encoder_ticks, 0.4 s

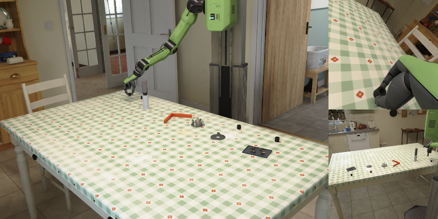R joints 4 33 70 -54 62, 451 -511 65, 1 -2 -100, 53 -85 2, 8, tips 16 30 124, 16 61 125, 7 45 62, -10 44 55. Torso joints 844. Base. Camera 2220 918 686, -80 -52 -32, -53 85 -5
2093,2426,2839,1436,2748,8,16,30,124,16,61,125,7,45,62,-10,44,55,844,0,0,2048

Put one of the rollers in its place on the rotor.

1961,2397,3041,1453,2655,0,18,44,120,18,47,121,7,45,63,-10,43,56,844,0,0,2048
